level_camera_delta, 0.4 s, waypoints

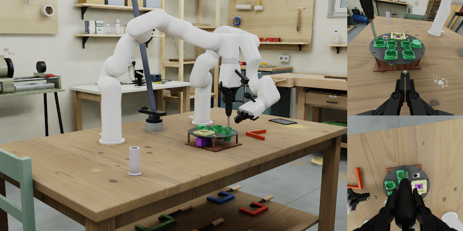R 251 259 1856, 0 100 -2, -80 -1 -60, 31. L 332 396 2063, -77 38 -52, -59 -11 80, 2. Camera 498, 0 18 98, 100 0 0

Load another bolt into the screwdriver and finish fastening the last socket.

R499506500500500499469 L482499474489514494498
